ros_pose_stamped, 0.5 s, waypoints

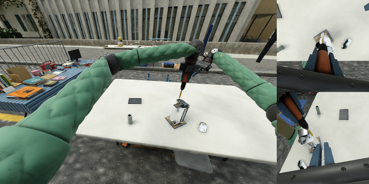R 903 -327 371, -30 64 -70, 91 42 -1, 8. L 786 -237 377, 0 0 -100, -23 -97 0, 29. Base. Camera 155 7 678, 82 12 -56, 14 -99 -1
right_pose: {position: {x: 0.9034, y: -0.3270, z: 0.3713}, orientation: {x: -0.499, y: -0.777, z: -0.205, w: 0.325}}
right_gripper: {position: 0.0083}
left_pose: {position: {x: 0.7863, y: -0.2367, z: 0.3767}, orientation: {x: -0.993, y: 0.118, z: 0.002, w: 0.000}}
left_gripper: {position: 0.0295}
base: {forward: 0.0000, left: 0.0000, turn_left: 0.000}

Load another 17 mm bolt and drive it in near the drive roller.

right_pose: {position: {x: 0.9034, y: -0.3268, z: 0.3714}, orientation: {x: -0.499, y: -0.777, z: -0.205, w: 0.325}}
right_gripper: {position: 0.0092}
left_pose: {position: {x: 0.7860, y: -0.2361, z: 0.3721}, orientation: {x: -0.993, y: 0.118, z: 0.002, w: 0.000}}
left_gripper: {position: 0.0000}
